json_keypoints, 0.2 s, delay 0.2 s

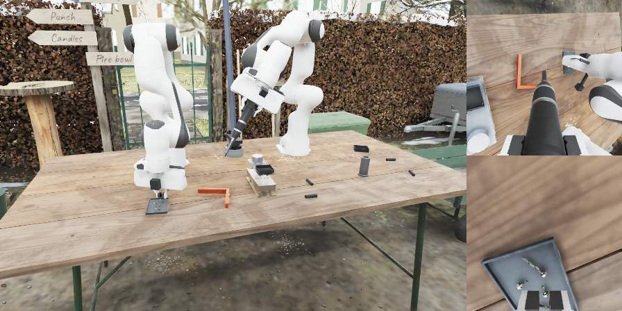R 458 -435 41, 1 0 -100, 48 88 0, 9. L 471 -88 353, 15 -54 -83, -22 -84 50, 33. Camera 1521 -467 575, -90 27 -34, 29 96 0
{"right": {"points": [456.9, -434.9, 161.1, 450.7, -447.4, 41.0, 464.5, -422.3, 41.1]}, "left": {"points": [453.8, -23.5, 452.7, 465.7, -110.1, 366.4, 477.1, -65.9, 339.8]}}

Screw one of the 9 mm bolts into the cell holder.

{"right": {"points": [460.0, -435.7, 159.1, 452.4, -450.6, 39.2, 466.3, -422.1, 39.0]}, "left": {"points": [453.7, -23.0, 453.6, 466.7, -105.8, 365.0, 476.0, -69.8, 343.3]}}
